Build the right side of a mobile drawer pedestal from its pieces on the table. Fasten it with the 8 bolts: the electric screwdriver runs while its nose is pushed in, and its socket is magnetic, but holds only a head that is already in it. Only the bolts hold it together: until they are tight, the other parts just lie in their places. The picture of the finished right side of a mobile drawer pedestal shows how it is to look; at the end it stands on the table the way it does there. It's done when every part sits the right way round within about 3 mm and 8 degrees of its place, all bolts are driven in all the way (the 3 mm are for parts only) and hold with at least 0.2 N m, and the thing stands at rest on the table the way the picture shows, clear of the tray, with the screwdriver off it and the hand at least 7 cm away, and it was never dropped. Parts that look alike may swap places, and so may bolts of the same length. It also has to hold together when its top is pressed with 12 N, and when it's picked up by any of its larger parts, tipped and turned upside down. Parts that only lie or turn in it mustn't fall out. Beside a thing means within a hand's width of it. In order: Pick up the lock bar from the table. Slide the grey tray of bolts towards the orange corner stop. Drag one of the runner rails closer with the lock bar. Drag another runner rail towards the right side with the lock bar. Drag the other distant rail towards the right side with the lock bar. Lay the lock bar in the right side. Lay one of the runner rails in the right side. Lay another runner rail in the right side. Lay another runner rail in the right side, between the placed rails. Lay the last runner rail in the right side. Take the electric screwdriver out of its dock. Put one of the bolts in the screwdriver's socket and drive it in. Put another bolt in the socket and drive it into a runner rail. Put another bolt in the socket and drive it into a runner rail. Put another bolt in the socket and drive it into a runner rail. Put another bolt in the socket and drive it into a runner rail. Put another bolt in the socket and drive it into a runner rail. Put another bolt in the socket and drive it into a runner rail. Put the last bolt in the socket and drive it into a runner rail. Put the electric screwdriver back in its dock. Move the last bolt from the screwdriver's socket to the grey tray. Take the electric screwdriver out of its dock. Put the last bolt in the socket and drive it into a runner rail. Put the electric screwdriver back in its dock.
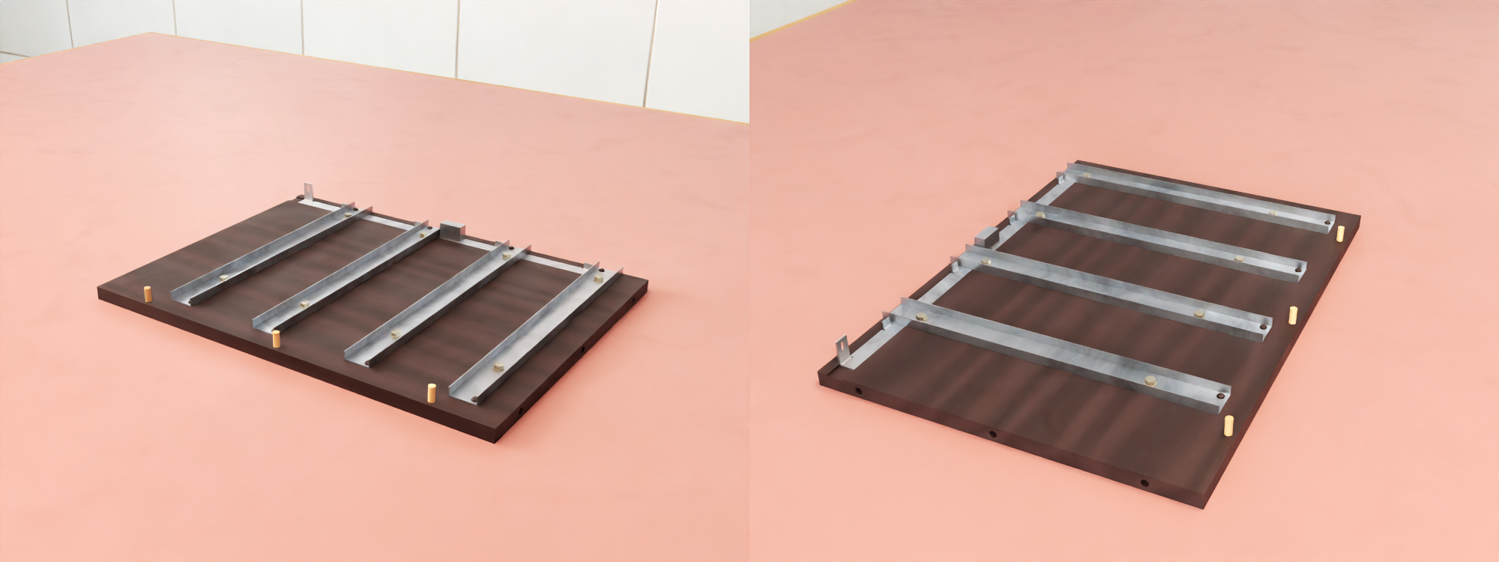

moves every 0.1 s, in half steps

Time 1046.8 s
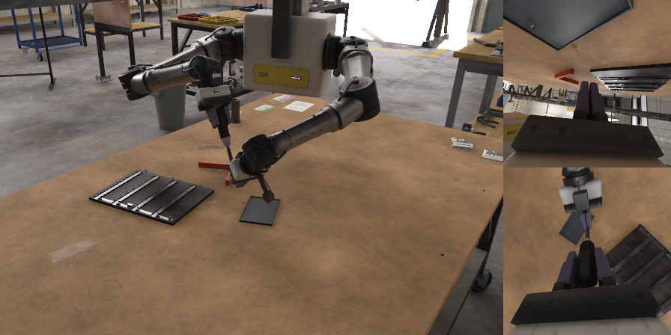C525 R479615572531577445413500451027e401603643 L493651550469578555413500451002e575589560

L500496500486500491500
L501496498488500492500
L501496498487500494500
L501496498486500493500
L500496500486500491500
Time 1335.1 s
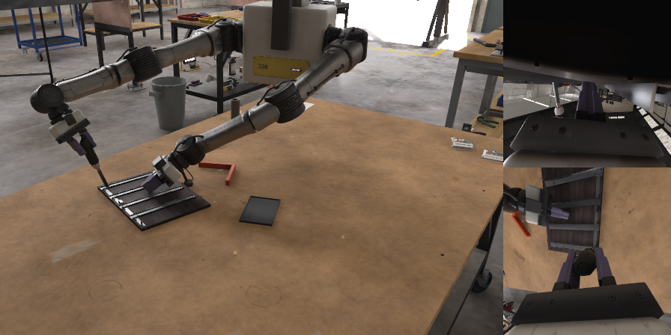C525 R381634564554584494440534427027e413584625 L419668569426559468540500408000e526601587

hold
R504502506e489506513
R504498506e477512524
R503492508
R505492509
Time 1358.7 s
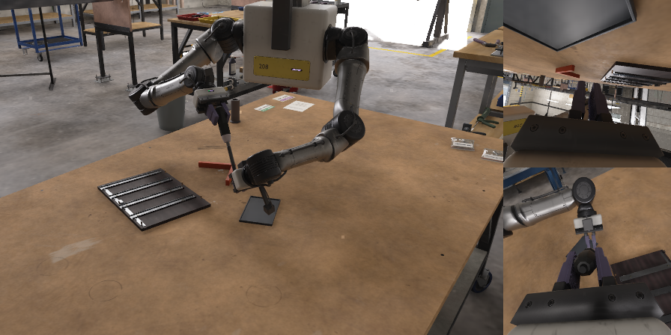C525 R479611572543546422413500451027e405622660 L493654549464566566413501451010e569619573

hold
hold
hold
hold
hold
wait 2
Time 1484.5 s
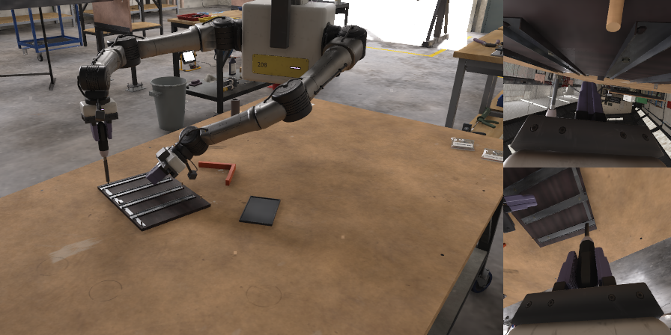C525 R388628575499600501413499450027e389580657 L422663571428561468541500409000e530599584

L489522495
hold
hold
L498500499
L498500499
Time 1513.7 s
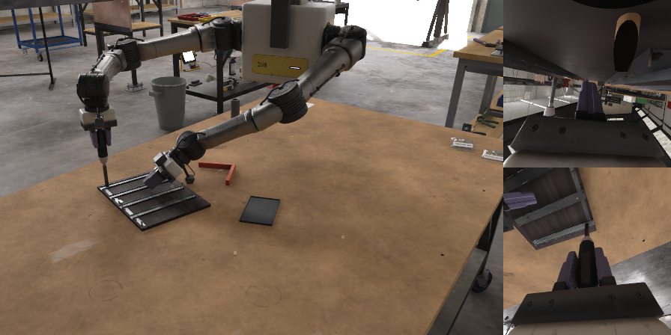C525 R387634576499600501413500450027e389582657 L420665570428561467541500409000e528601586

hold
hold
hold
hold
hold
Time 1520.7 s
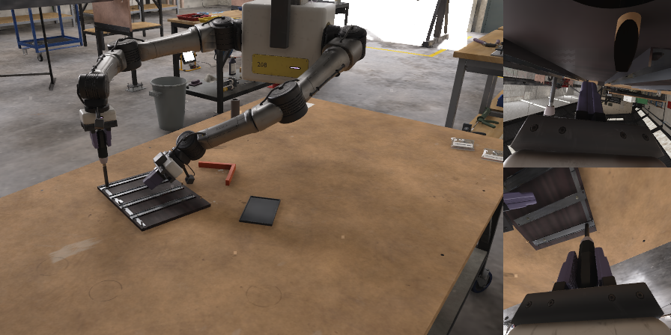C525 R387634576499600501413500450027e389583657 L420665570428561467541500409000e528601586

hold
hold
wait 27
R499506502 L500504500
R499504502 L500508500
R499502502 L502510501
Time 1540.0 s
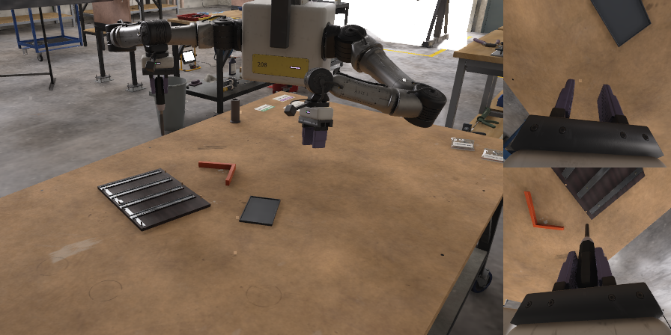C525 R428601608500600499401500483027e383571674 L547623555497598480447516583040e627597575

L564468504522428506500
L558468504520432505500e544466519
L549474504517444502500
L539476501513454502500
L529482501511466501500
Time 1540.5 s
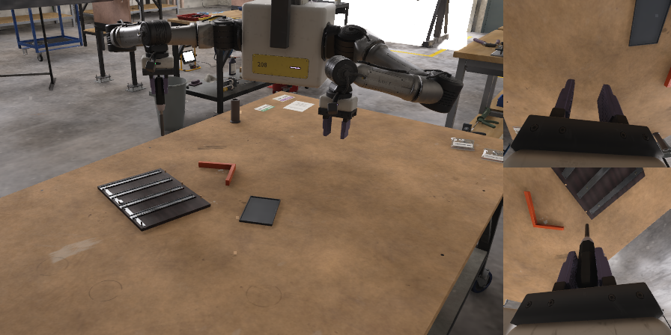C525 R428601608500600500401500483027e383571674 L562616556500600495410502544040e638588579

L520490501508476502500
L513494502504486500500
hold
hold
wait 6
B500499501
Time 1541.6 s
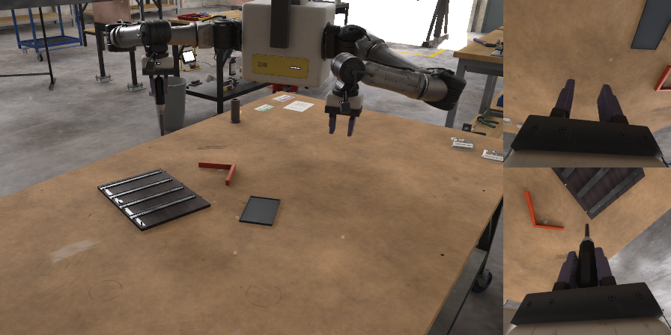C525 R428601608500600500401500483027e383571674 L565614557500600499406501533040e640587580

B499497505
B498493511
L500500500 B497489519
B495484527
B493479535
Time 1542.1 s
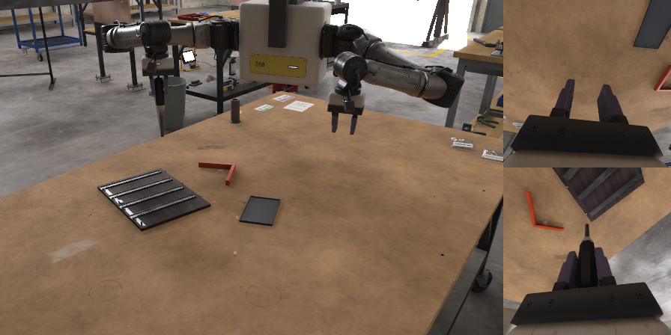C525 R428601605500600500402500479027e380571669 L567614560500600499405501530040e642587589

B491474542
B488470548
B485466554
B482462560
B479458566
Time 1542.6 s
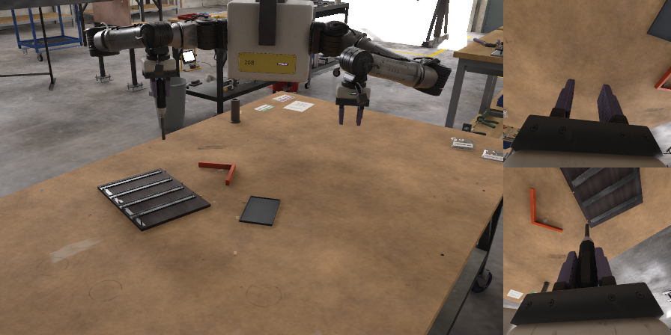C525 R430601598500600500408500461027e371571653 L576614580501600499401501511040e643587621

B474455571
B469453575
B465451579
B461451581
B455452584
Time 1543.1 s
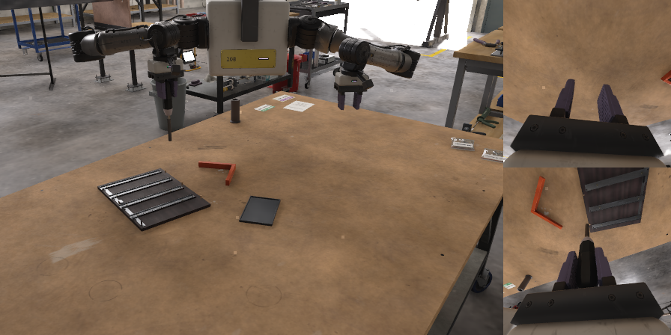C525 R436601597500600500422500438027e365571633 L581614619501600499401501484040e635587676

B450453586
B447454588
B444457589
B441461588
B440466588
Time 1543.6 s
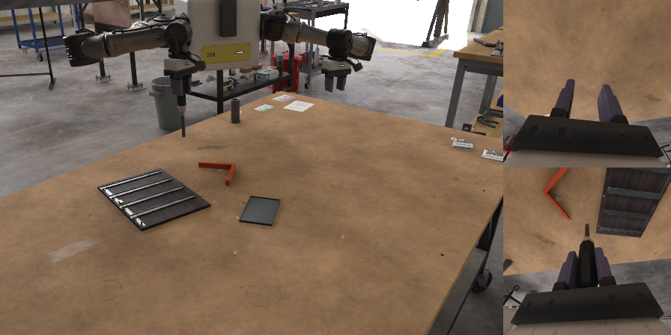C525 R447601607500600499445499416027e368571620 L578614673501600499411501454040e611587745

B440471585
B441476583
B442480580
B445485577
B448489573
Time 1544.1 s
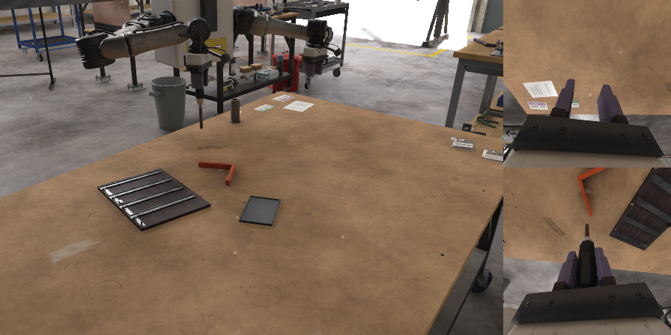C525 R459601628500600500472500404027e380571617 L565614730501600499429501430040e576587808

B452492568
B456495563
B461498557
B467500551
B472501545
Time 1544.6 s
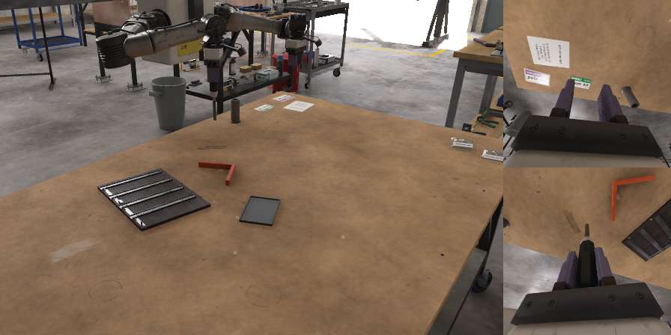C525 R468601648500600500493500400027e394571621 L551614769501600500445501417040e543587851

B476502538
B481502531
B486502523
B491501516
B495501508
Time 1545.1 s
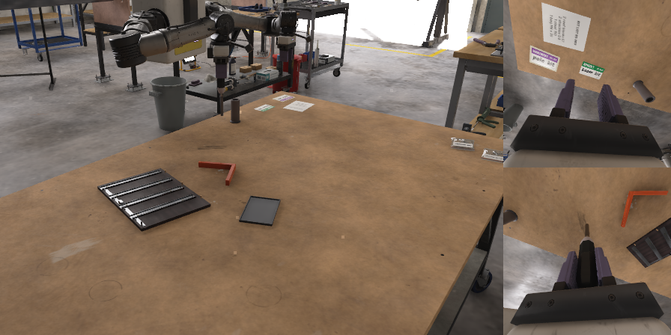C525 R474601661500600500505500400027e403571625 L541614792501600500455501411040e527587869

hold
hold
hold
hold
hold
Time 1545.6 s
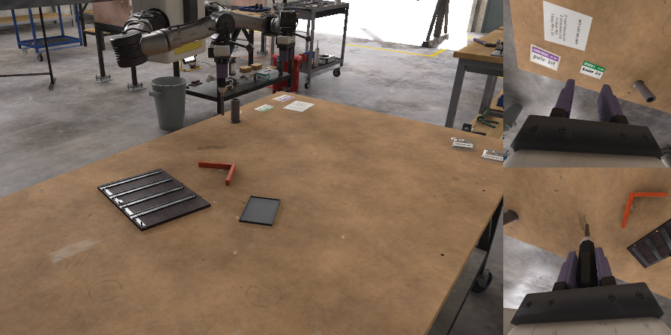C525 R474601661500600500505499400027e403571625 L541614792501600500456501410040e526587870

hold
hold
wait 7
R501498503
R503500517500496500500
R504500538500490500500
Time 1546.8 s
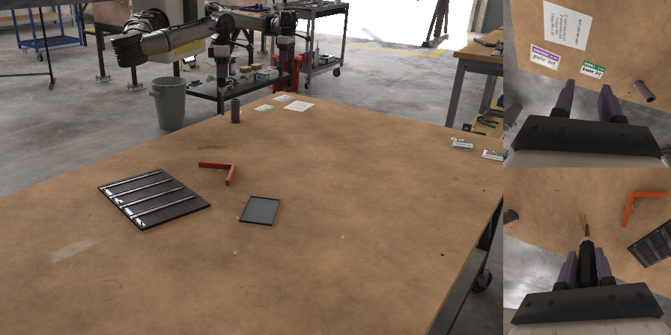C525 R474601663500600500506500400027e404571625 L541614792501600500456501410040e526587870

R505500563500482500500
R508500584500476500500
R512500595500472500500
R514502600500472500500
R512502604500472500500
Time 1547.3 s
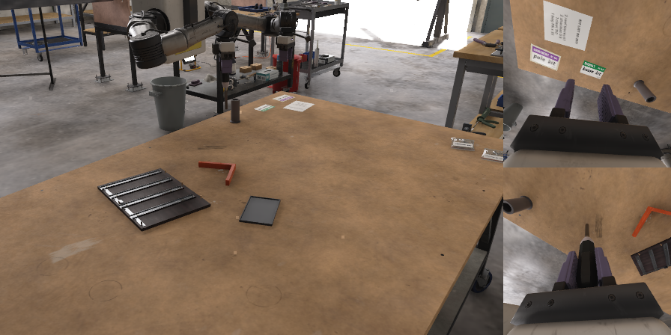C525 R477602684501600499526499404027e420572628 L541614792501600500456501410040e526587870

R509504605502472501500e589498532
R512502604502472501500
R514502600500472500500
R516502601500472500500
R516498601501472498500e592488558
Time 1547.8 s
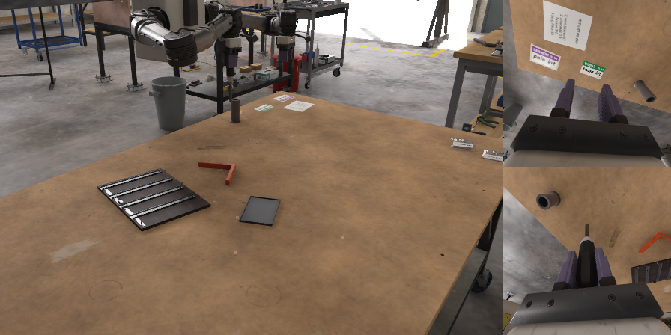C525 R480603708500600499548499412027e444572639 L541614792501600500456501410040e526587870

R513496602503472499500e586464561
R510496598500472500500
R509496596500472500500
R508502588502476501500
R505498567503482499500
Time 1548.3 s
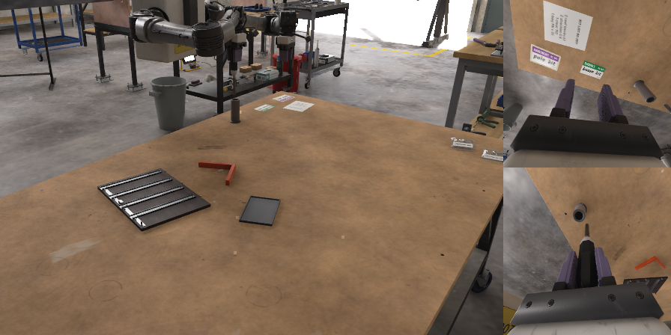C525 R483603734501600500568499427027e465568657 L541614792501600500456501410040e526587870

R504498542501488498500
R503500517500494500500
hold
hold
R498498499
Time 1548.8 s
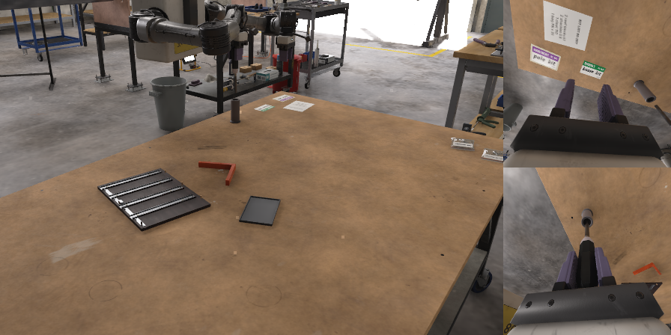C525 R484603742501600500573500432027e469568662 L541614792501600500456501410040e526587870

hold
R500498500
hold
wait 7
R500504500
R500518500
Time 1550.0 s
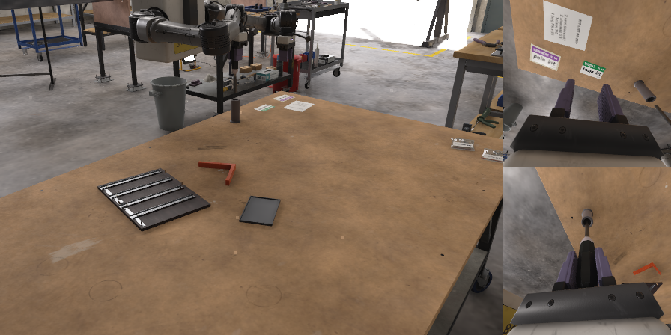C525 R483603742501600500573500432027e469568662 L541614792501600500456501410040e526587870

R501528498
R501528498
R500524500
R500520500
R500516500
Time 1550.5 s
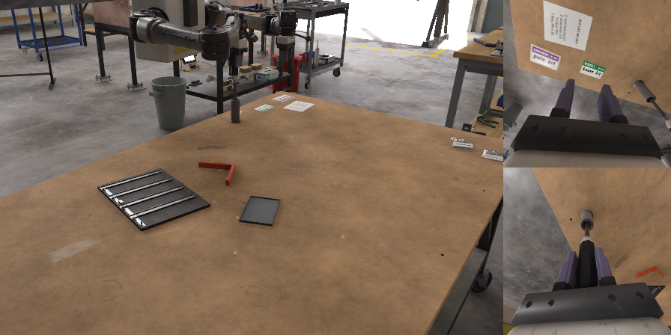C525 R484611742501600500573500432027e468572661 L541614792501600500456501410040e526587870

R500516500
R500516500
R500514500e500502500
R500510500
R500504500
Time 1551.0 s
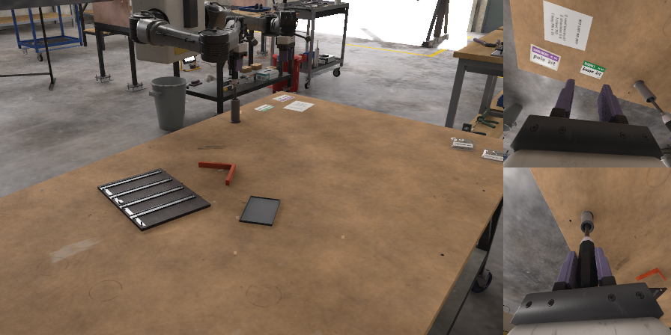C525 R483614742501600500573500432027e468574661 L541614792501600500456501410040e526588870

R500500500
hold
hold
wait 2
R500506500
R501520498
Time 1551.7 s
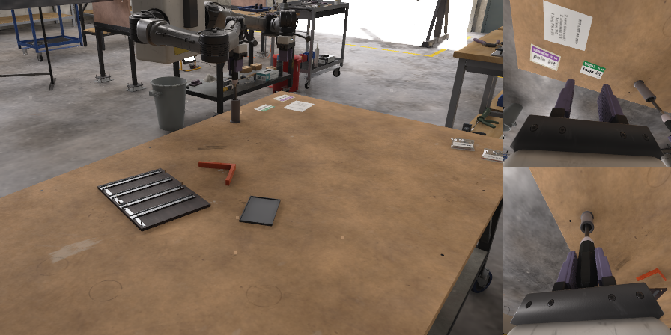C525 R483616742501600500573500432027e468575661 L541614792501600500456501410040e526587870

R501538498
R503554499
R502560501501500498500
R500558500
R498546499
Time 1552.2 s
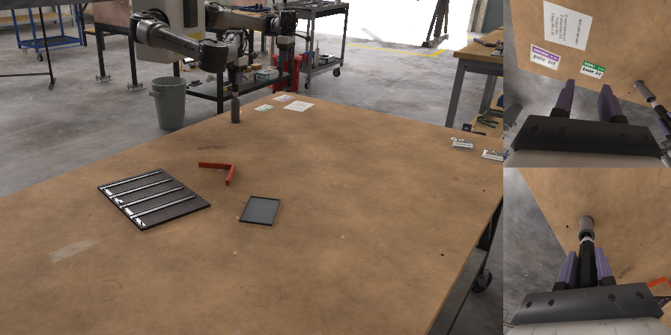C525 R484630742501600501573500432027e467583661 L541614792501600500456501410040e526587870

R498530499
R500518500
R500512500
R499512502
R499510502
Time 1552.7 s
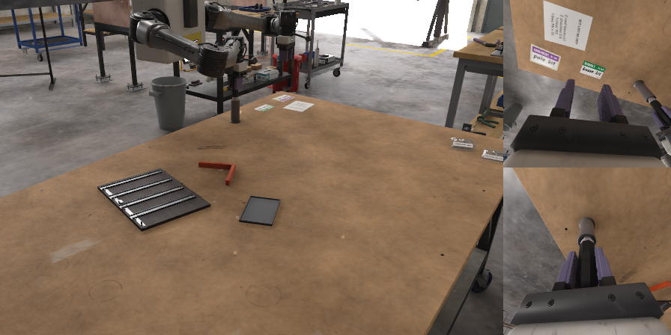C525 R484635742501600501573500432027e466587661 L541614792501600500456501410040e526587870

R500510500499500502535
hold
hold
R499504497498500499500
hold
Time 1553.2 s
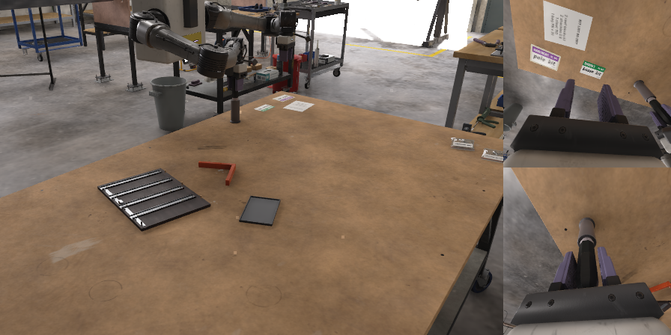C525 R484636742501600500573499432039e466588661 L541614792501600500456501410040e526587870

hold
R500498500
hold
hold
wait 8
R500490500
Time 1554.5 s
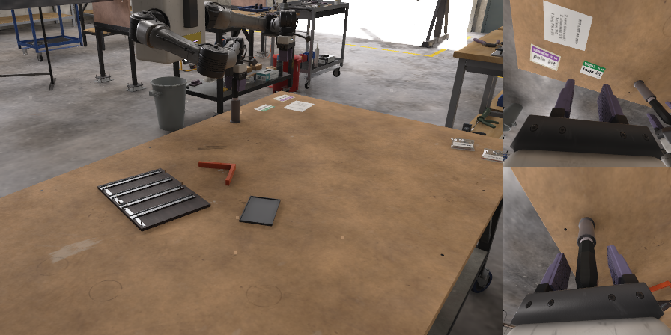C525 R484635742501600500573499432062e466588661 L541614792501600500456501410040e526587870

R500476500
R500454500
R500436500
R502426501
R503426499
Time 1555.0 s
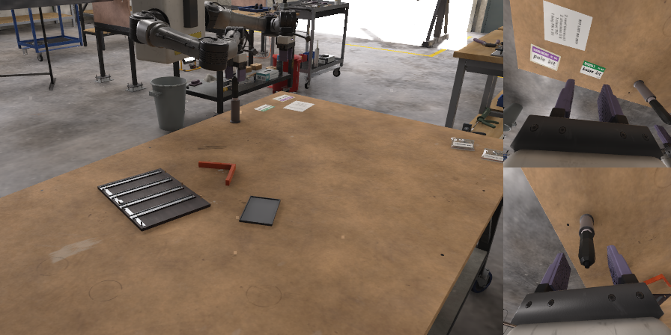C525 R484625742502600500573499432062e467580661 L541614792501600500456501410040e526587870

R501438498
R500456500
R499476502
hold
hold
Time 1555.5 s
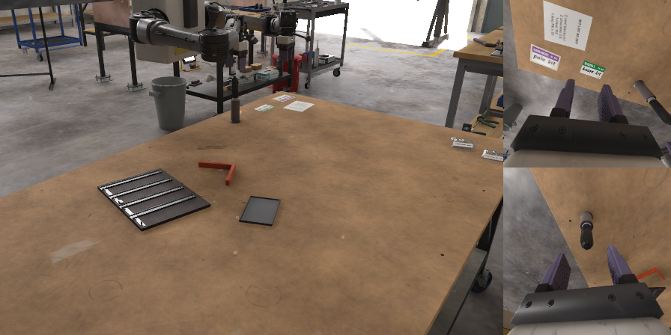C525 R484613742502600500573499432062e468574661 L541614792501600500456501410040e526587870

hold
hold
hold
hold
hold
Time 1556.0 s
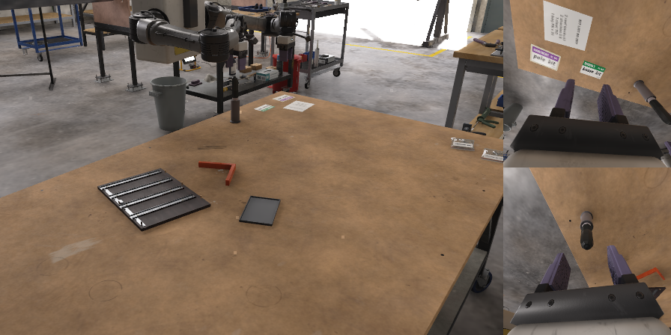C525 R484613742501600500573499432062e468574661 L541614792501600500456501410040e526587870

hold
hold
hold
hold
hold
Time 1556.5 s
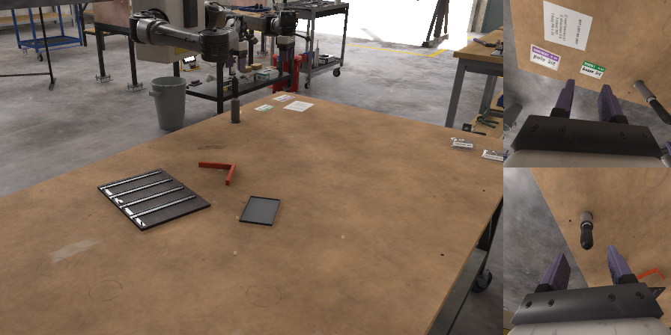C525 R484613742501600500573499432062e468574661 L541614792501600500456501410040e526587870

done
